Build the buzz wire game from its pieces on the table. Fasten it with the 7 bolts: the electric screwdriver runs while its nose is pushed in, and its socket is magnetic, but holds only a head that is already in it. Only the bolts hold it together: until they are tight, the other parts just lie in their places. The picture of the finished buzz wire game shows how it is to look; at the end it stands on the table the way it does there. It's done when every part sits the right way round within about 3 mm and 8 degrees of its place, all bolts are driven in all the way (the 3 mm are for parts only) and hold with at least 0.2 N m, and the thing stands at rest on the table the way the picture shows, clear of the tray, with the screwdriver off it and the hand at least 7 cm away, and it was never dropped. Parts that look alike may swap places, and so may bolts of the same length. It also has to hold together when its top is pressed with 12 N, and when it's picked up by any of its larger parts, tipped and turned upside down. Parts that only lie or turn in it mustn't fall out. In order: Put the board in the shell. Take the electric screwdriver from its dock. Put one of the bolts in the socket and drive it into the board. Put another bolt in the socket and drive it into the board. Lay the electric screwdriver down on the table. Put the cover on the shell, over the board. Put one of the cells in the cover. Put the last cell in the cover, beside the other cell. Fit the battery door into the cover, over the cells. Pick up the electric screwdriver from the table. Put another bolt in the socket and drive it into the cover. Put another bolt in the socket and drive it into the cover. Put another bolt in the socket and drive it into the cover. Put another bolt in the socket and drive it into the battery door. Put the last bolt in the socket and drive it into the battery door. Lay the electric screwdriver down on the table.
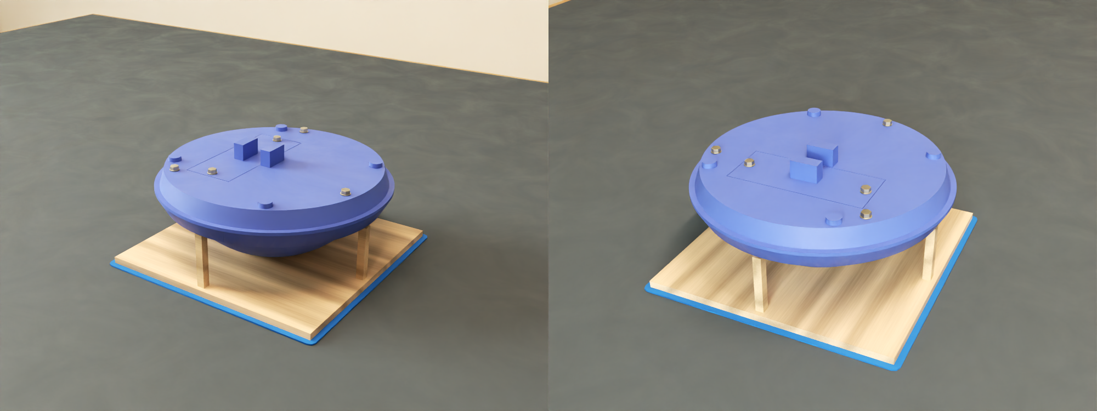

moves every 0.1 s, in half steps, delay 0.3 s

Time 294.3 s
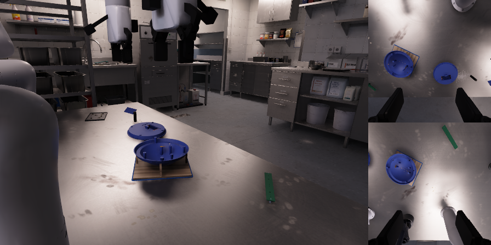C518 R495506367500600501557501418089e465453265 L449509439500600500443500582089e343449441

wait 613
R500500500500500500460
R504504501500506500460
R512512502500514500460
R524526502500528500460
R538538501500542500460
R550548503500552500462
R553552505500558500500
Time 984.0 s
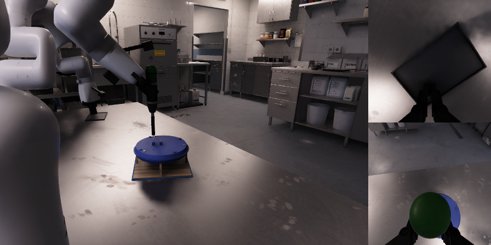C518 R475530416565570531543500410033e453446302 L374582550516599493459500409007e360457471

L506500502
hold
hold
hold
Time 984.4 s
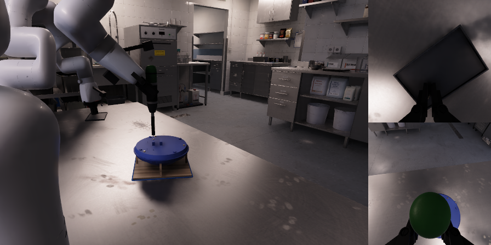C518 R475530416565570531543500410033e453446302 L376582550516599493459500409007e361457472

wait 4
L500500500500500500504
hold
hold
hold
L500496500
L500486500
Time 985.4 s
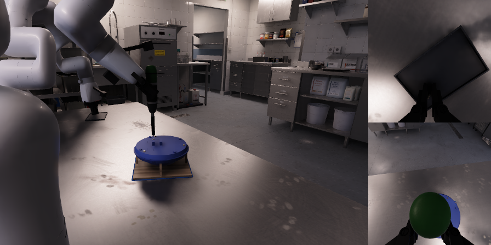C518 R475530416565570531543500410033e453446302 L376582550516599493459500409010e361457472

L497476503504504508500
L491476508510510522503
L487480510516516534500
L480480509519518539500
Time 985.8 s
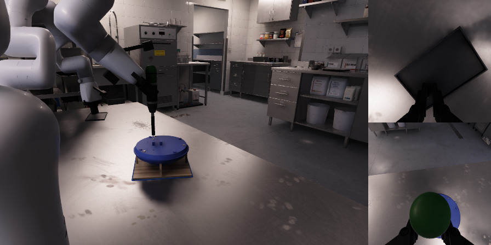C518 R475530416565570531543500410033e453446302 L376580550515599494459500409011e361456470

L481480510522518539496
L484490510520514532500
L492502506515510523500
L496512502508506512500
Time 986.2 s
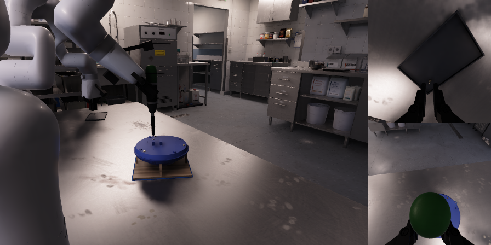C518 R475530416565570531543500410033e453446302 L373576552494600503450500414014e365454466

L500514500
L498510499
hold
hold
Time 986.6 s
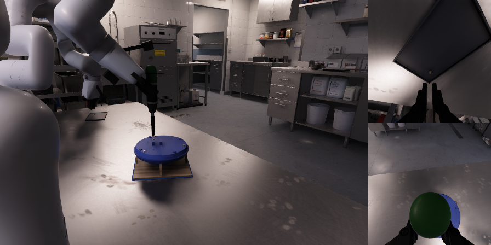C518 R475530416565570531543500410033e453446302 L371576554478596516443500418010e368453464

hold
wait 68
L500504500502504501500
L499508502502508501500
L500512500500510500500
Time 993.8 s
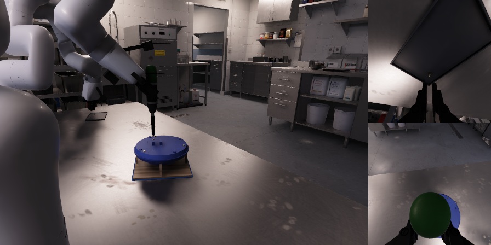C518 R475530416565570531543500410033e453446302 L371577553478596516443500418009e368453465

L500510500500510500500
L503512500500508500500
L502512501500506500500
L500510500
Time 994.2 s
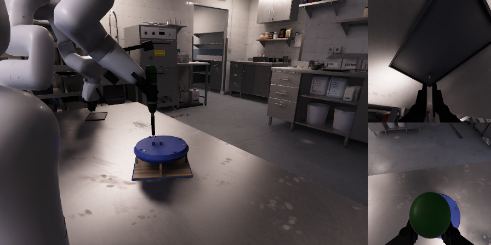C518 R475530416565570531543500410033e453446302 L371578554478596517439500421009e368454466

L497508500
L500508500
L500506500
L500502500
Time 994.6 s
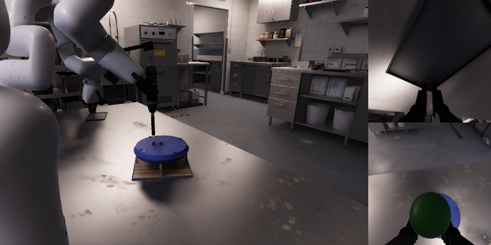C518 R475530416565570531543500410033e453446302 L371581554479596518435500424009e368455467

L497504500
L498506499
hold
L500500500
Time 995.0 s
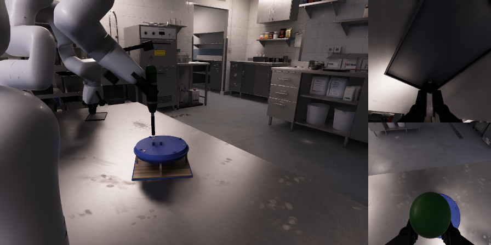C518 R475530416565570531543500410033e453446302 L371582554479596518435500424009e368455468

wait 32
L500502500
hold
L500504500
L500504500500500500495
L500504500500500500495
L500504500500500500495
hold
L500502500500500500494
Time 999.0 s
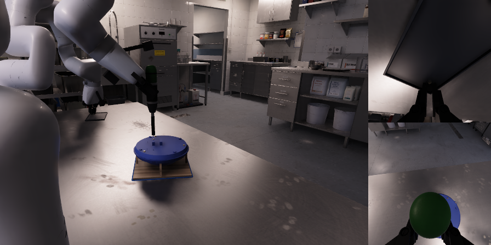C518 R475530416565570531543500410033e453446302 L371582554479596518435500424010e368455468

L501498498
hold
L500504500
L499504502
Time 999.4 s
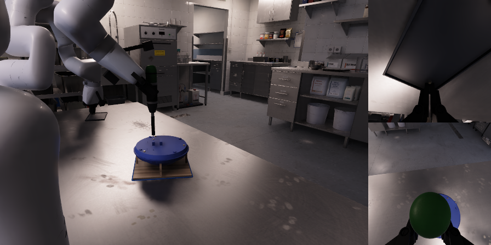C518 R475530416565570531543500410033e453446302 L371582554479596518435500424002e368455468

hold
hold
hold
hold
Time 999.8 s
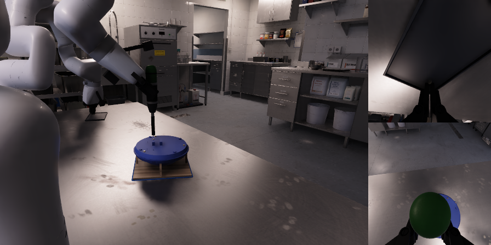C518 R475530416565570531543500410033e453446302 L371582554479596518435500424002e368455468

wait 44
R495494506500498500500 L498494499
R484486516500492500500 L500480500
R470474533500486500500 L505466494498500499500
R456464549500478500500 L517460480495502493500
R447458557500474500500 L535470459489506488500
R444458558501474498500 L551484439484508484500
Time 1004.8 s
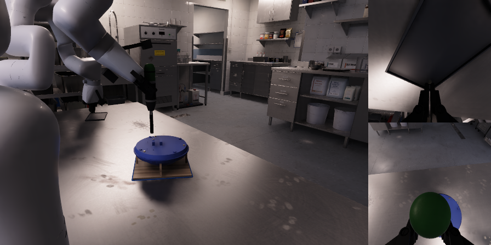C518 R473528419563570533546500411033e453446302 L371580554479596518435500424002e368454467

R453464550501476498500 L561492426480510481500
R464476537500482500500 L565494422480510478500
R481492523500488500500 L568494421480510478500
R491506511 L571494421478510479500
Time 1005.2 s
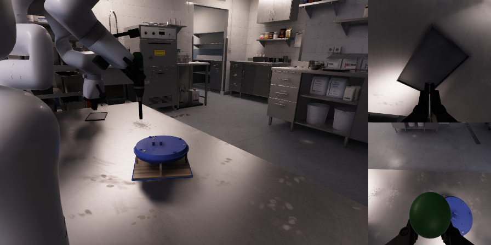C518 R461519432556570545564499423033e453446307 L381574541491599508431500428002e367450456

R499510504 L574492427478510479500
R500506500 L576494431477510481500
L576492431477510481500
L578490432477510481500
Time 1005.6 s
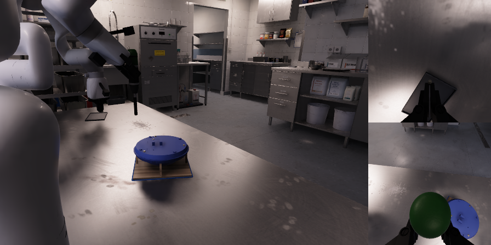C518 R458519435553570548568499426033e454447309 L395573526505600495426500432002e367448450

R500496500 L576492433477510481500
L578492435477510481500
L577492436477510484500
L577490439477510484500
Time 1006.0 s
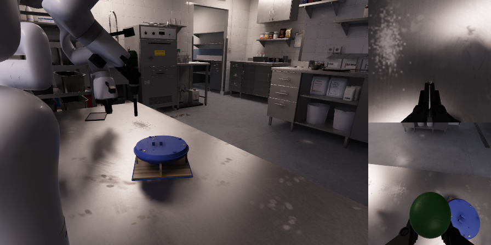C518 R458519435553570548568499426033e454447309 L411571510518596478422500438002e369447447

L579492433474510484500
L578492432474508484500
L573492428474510484500
L565492422474510484500
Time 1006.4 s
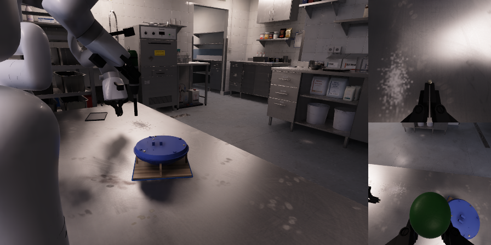C518 R458519435553570548568499426033e454447309 L428569496527588460417500444002e371448448

L558492415474510484500
L550492412474510484500
L540494408473510485500
L535492404472510487500
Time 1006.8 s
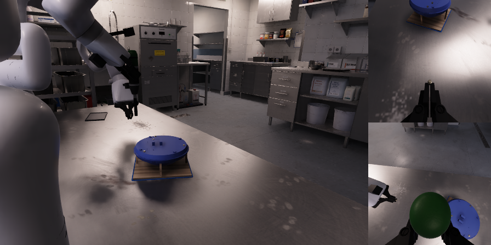C518 R458519435553570548568499426033e454447309 L443567479533575442413500450002e374449452

L528492407473508488500
L524494418478506489500e509508518
L521498421481506492500
L520496439490504494500
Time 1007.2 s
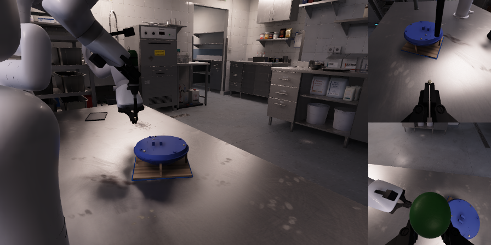C518 R458519435553570548568499426033e454447309 L453565457535557425409500458002e378451456

L516496453495502496500
L511498468498500499500
L507500482
L502500491
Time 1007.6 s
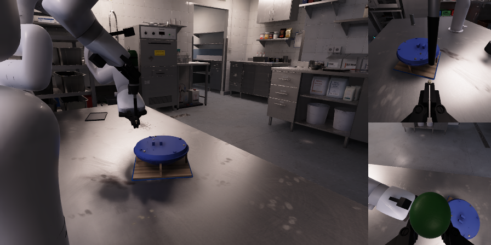C518 R458519435553570548568499426033e454447309 L457564443534548419408500461002e379452458

hold
hold
hold
hold
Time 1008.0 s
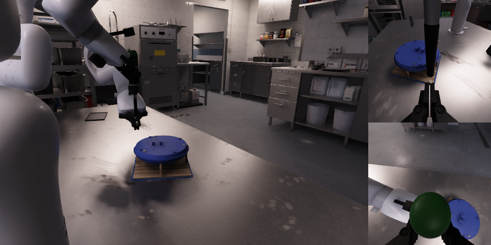C518 R458519435553570548568499426033e454447309 L458564440534547419408500461002e380452456

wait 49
R500506500
R502516501
R503522500
R501518498
R498512499
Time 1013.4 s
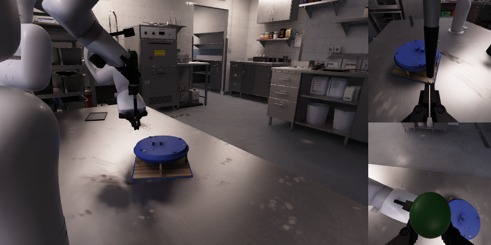C518 R458520435553570548568500426033e454447309 L458564440534547419408500461002e380452456

R498508499 L499498502
R500504500
L502500501
R501502498
